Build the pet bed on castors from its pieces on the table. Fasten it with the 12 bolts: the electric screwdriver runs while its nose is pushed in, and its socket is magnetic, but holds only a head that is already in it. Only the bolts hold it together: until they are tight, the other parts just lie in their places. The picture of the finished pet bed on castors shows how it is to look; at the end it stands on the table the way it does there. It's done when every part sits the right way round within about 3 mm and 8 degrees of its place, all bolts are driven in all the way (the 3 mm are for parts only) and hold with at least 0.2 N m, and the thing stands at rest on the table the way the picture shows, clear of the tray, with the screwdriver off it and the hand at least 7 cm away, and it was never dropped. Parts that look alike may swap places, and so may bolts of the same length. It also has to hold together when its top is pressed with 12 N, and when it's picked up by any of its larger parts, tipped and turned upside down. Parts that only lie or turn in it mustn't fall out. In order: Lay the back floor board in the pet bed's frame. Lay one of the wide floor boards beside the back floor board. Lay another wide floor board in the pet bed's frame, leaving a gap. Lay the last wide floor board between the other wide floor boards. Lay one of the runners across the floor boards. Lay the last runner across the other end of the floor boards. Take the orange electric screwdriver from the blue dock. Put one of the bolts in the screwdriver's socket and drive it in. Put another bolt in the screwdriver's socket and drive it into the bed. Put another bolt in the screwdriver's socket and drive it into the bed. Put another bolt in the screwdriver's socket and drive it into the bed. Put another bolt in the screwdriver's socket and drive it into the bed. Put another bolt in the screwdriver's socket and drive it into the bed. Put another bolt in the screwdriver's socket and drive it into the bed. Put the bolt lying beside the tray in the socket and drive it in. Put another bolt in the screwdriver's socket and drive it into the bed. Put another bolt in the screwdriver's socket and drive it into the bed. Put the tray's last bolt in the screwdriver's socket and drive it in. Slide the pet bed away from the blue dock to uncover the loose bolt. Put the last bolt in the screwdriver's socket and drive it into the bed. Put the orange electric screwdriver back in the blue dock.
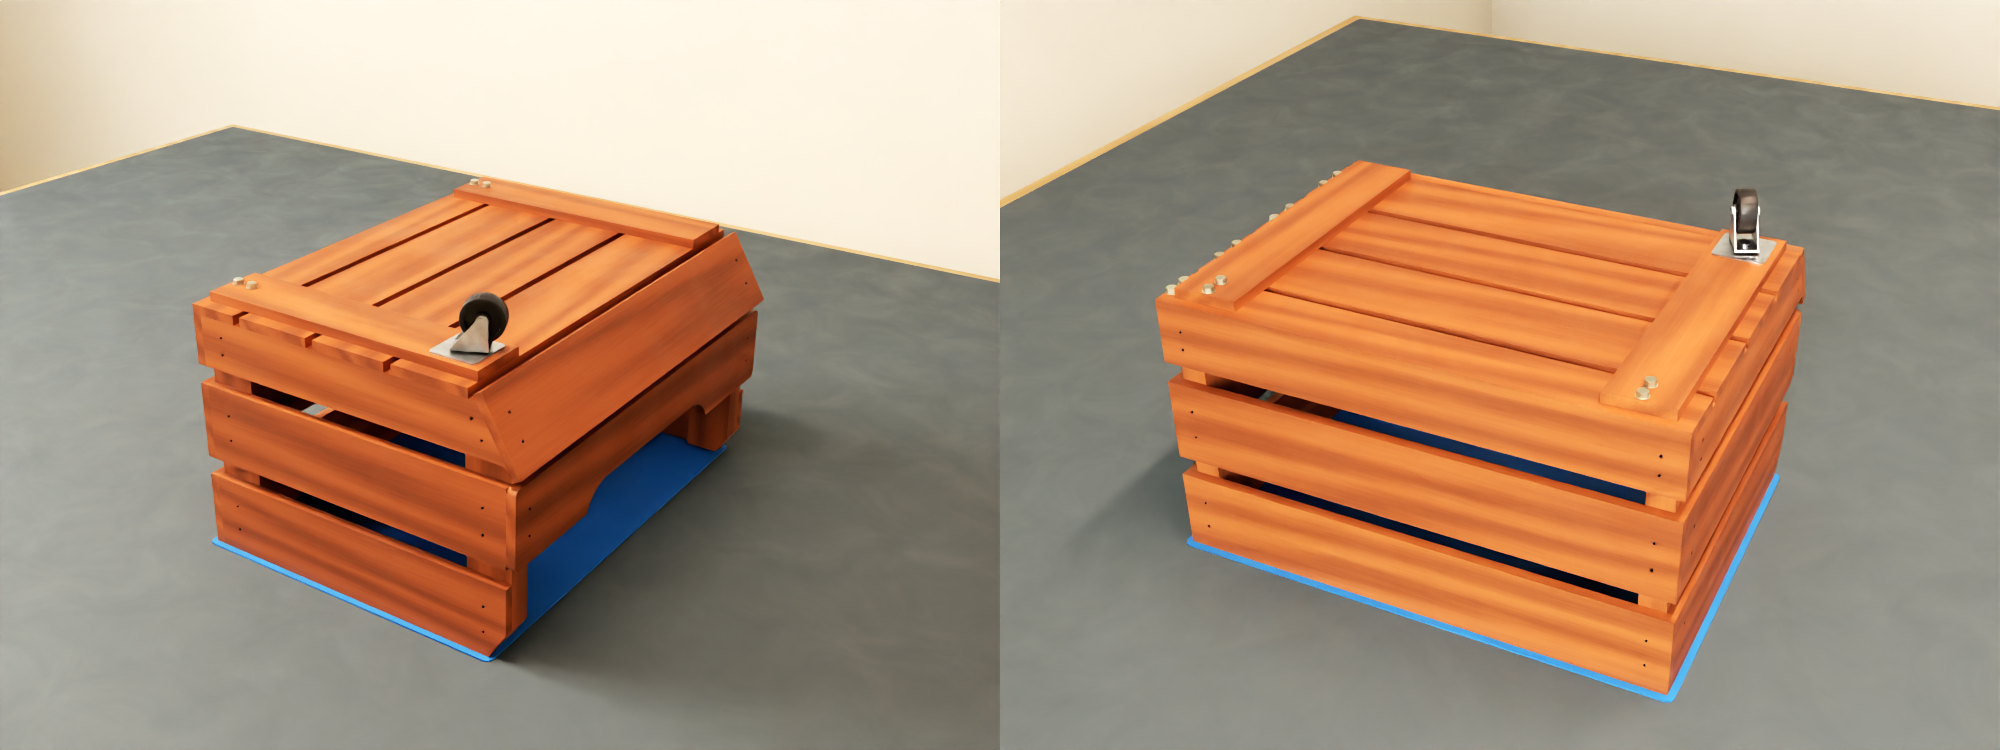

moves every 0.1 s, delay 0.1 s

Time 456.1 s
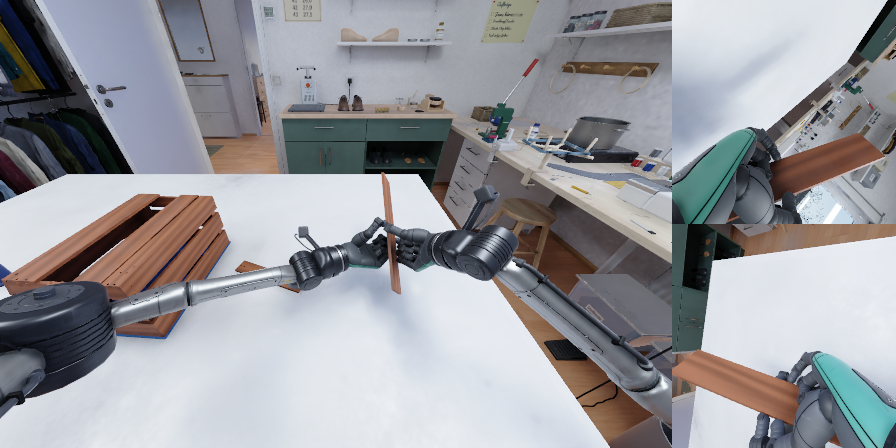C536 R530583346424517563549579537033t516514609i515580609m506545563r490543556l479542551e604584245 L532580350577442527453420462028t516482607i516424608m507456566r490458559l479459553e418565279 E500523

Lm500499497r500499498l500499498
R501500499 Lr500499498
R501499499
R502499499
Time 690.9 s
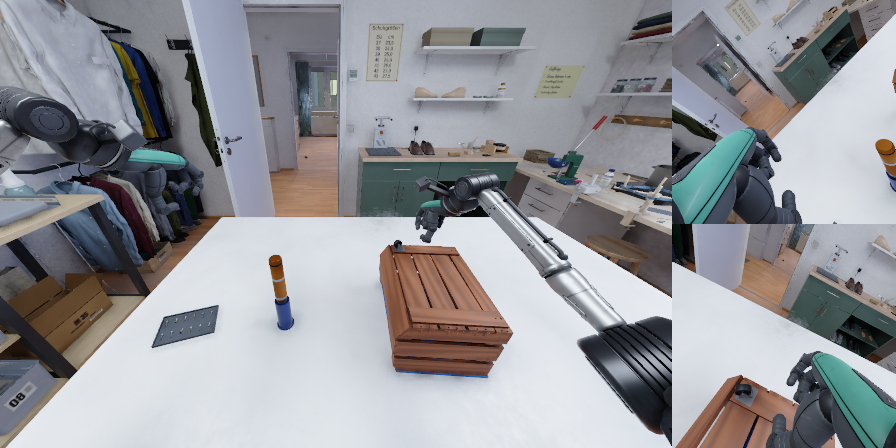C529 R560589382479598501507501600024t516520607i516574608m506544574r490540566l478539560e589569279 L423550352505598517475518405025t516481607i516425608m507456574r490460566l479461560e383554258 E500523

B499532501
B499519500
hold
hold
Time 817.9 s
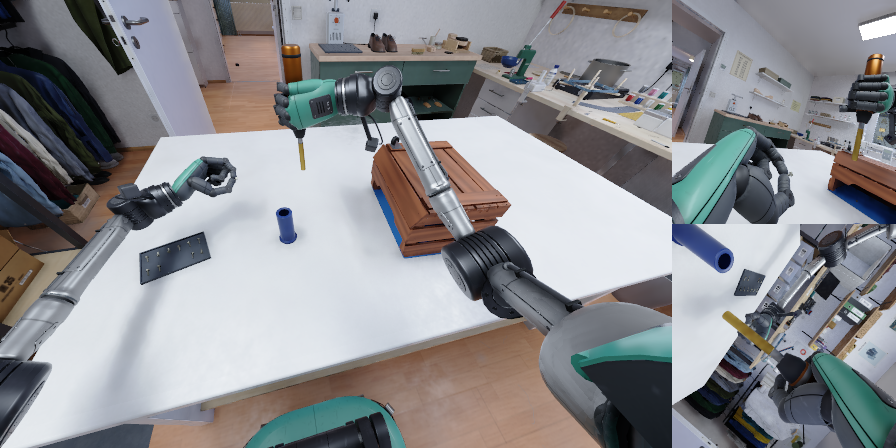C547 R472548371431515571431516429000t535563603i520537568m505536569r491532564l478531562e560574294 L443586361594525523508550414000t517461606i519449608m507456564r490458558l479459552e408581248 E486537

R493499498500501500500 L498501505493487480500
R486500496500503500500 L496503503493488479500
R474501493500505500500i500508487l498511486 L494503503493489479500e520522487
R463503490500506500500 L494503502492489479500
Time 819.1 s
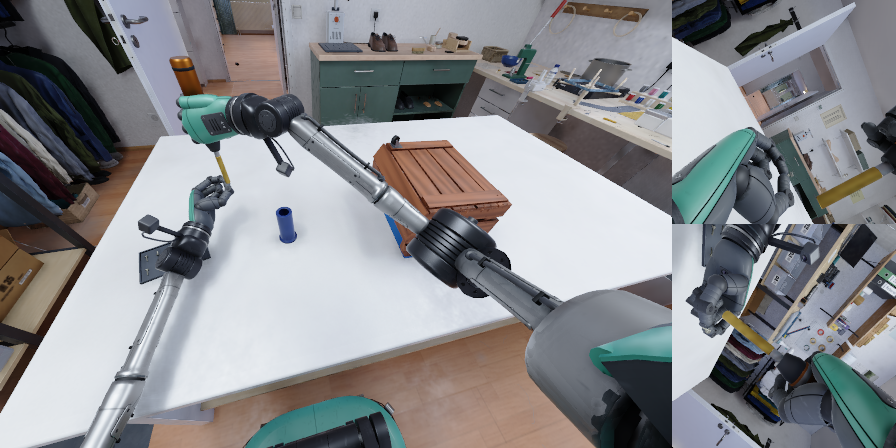C547 R431552362451513586415516449000t535563603i520537568m505535568r491532564l478530562e543568296 L436590357563476574576498435000t517461606i520449608m507456564r490458558l479459552e433604222 E486537

R488503496 L497504471498484504500
R496502498l500511486 L499495482499490503500
R500501500500500500500 L500491493
L501491498
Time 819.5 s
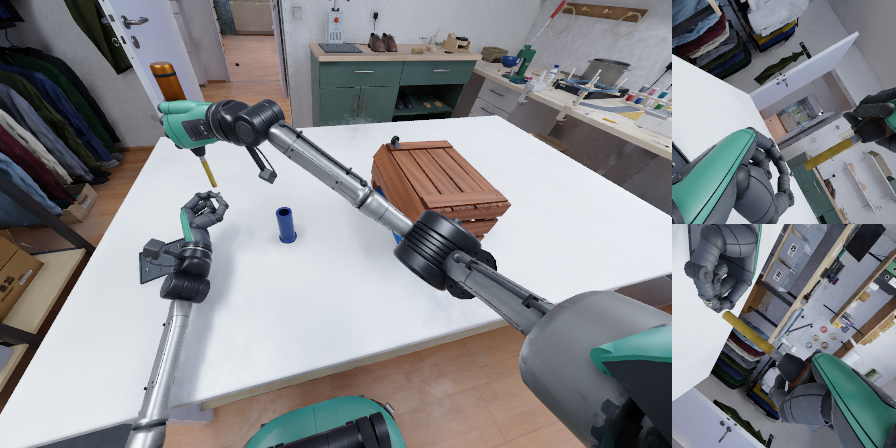C547 R427554362453513587414515451000t535563603i520537568m506535568r491532564l478530562e540569296 L434590349551481584585499448000t517461606i520449608m507456564r490458558l479459552e442607213 E486537

L500493499501500500500
Rr498511488 L500495499
L501496500
hold
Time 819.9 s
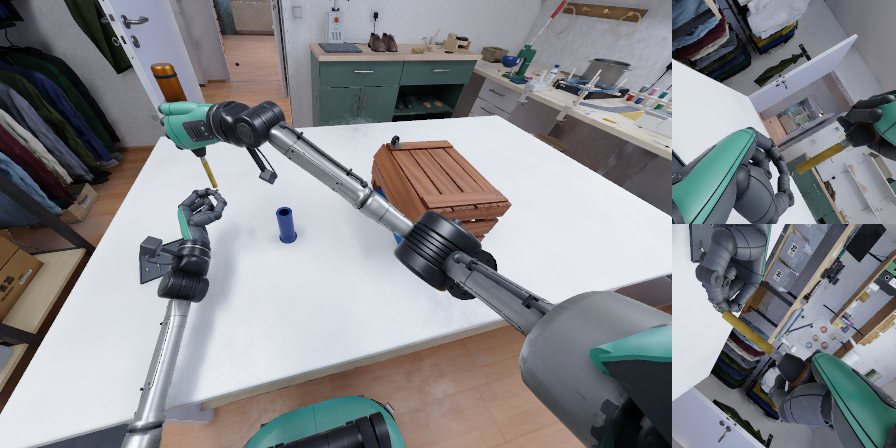C547 R427554362453513587414516451000t535563603i520537568m506535568r491532564l478530562e540569296 L434588349551481584585500448000t517461606i520449608m507456564r490458558l479459552e441607213 E486537

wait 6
Rl499511486
Rm499511491
hold
hold
hold
hold
hold
Rm500511491
Rr499511488
hold
hold
hold
Lt502496498
hold
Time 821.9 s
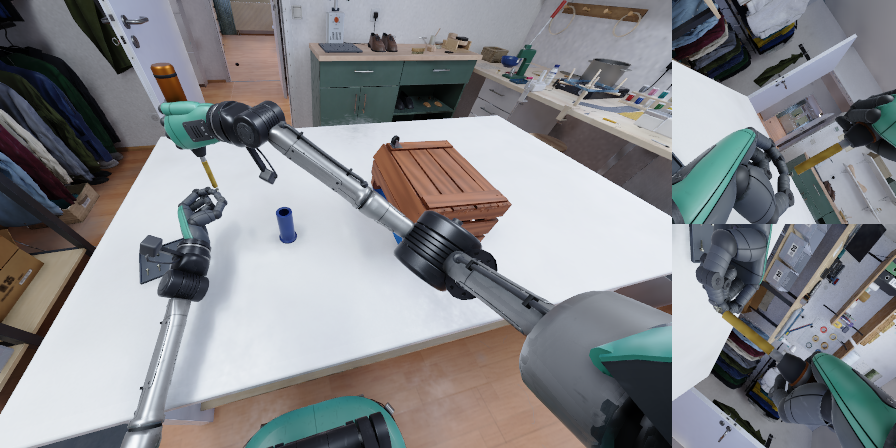C547 R427554362453513587414516451000t535563603i520537568m506536569r491532564l478530562e540569296 L435588349551481584585500448000t517461606i520449608m507456564r490458558l479459552e441607213 E486537

hold
hold
Rm500510490
hold
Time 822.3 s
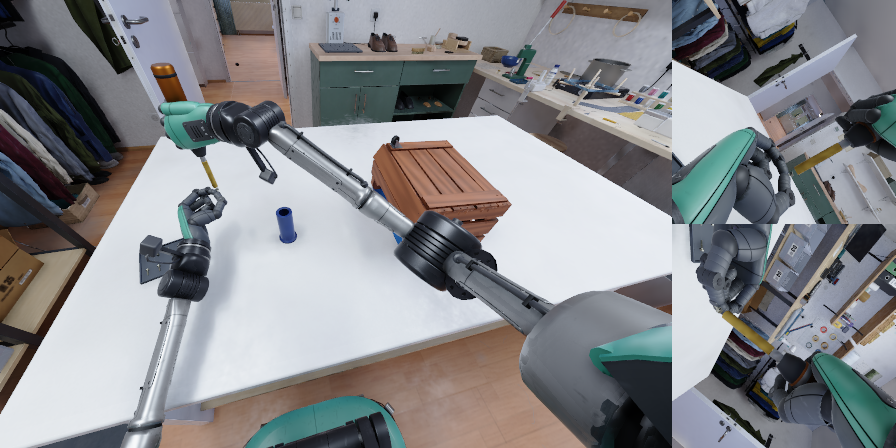C547 R427554362453513587414516451000t535563603i520537568m506536569r491532564l478530562e540569296 L435588349551481584585500448000t518461606i520449608m507456564r490458558l479459552e441607213 E486537

hold
hold
hold
Rr498511488
hold
Rm499511491
hold
Lt500497498
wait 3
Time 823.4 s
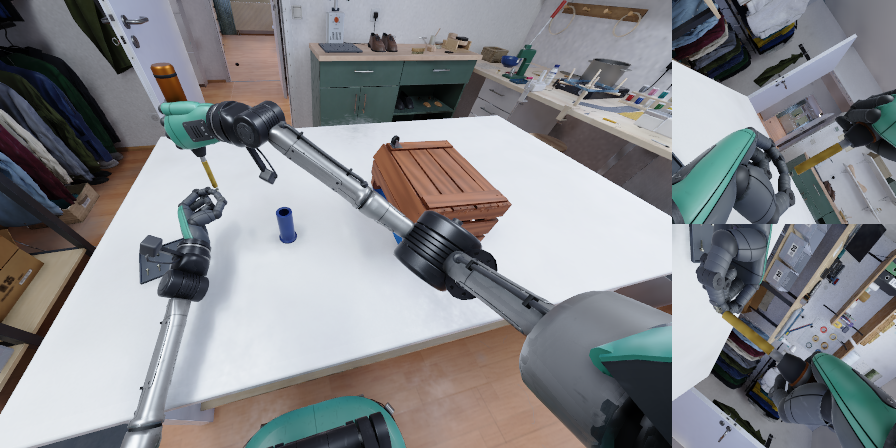C547 R427554362453513587414516451000t535563603i520537568m505536568r491532564l478530562e540569296 L435588349551481584585500448000t518461606i520449608m507456564r490458558l479459552e441607213 E486537

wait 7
Ri501508487
Rr499511488
hold
hold
Rm500510490 Lt500496498i500504497
L500499499500500499500t501495498i501505497m500500499r499499499l500500499
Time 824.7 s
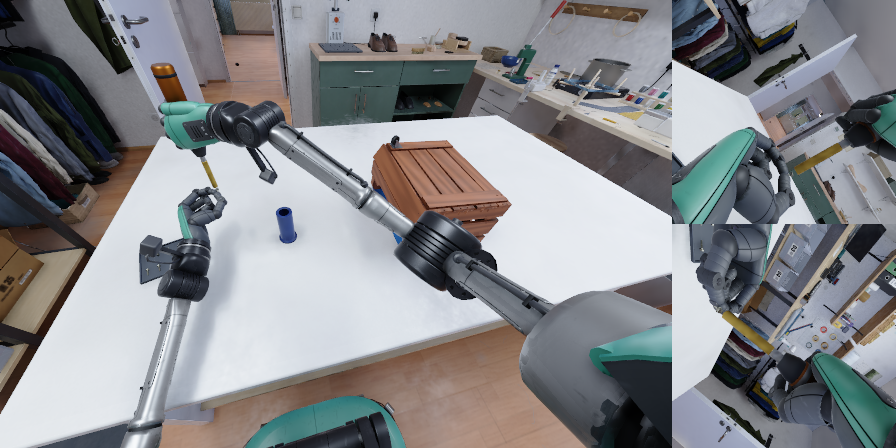C547 R427554362453513587414516451000t535563603i520537568m505536568r491532564l478530562e540569296 L435588349551481584585500448000t518461606i519449608m507456564r490458558l479459552e441607213 E486537

L501498498501500497500l500499499
L501497499502500496500r500499498
L501497500502500496500i500505496m500499499r500499499
L500497500t500495497
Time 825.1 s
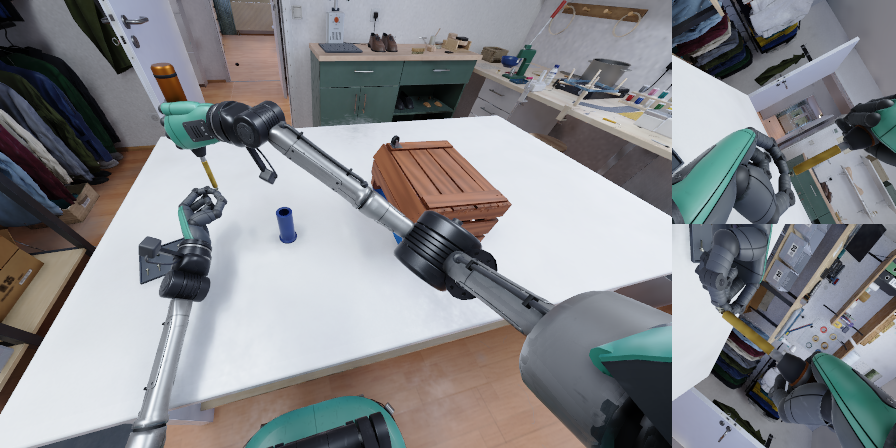C547 R427554362453513587414516451000t535563603i520537568m506535568r491532564l478530562e540569296 L435587349550477583585497448000t518461606i520449608m507455563r490457556l478458551e444607214 E486537

L501497499501500499500
L500497500501500499500t500495497i501504498
L500498500
Rr498511488 L500498500
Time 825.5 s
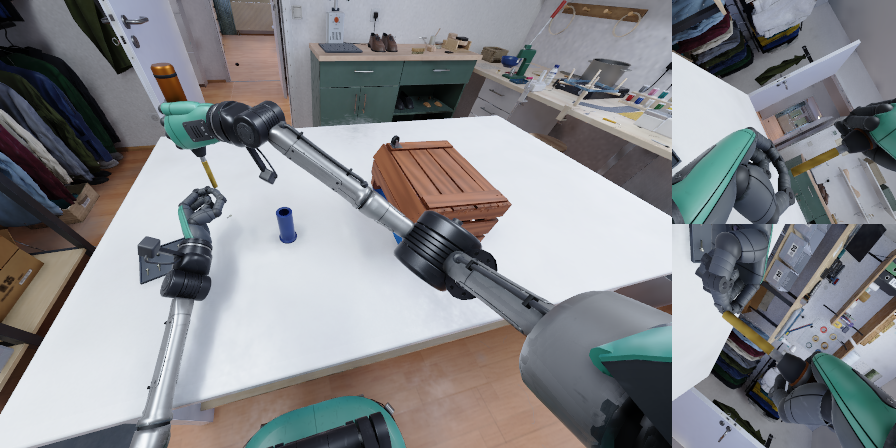C547 R427554362453513587414516451000t535563603i520537568m506535568r491532564l478530562e540569296 L435586349550475583585496448000t518460606i520450607m507455563r490457556l478458551e445607214 E486537

L500498499
Ri500508487m499511491 L500498498
L501499498t500495498
L502499499
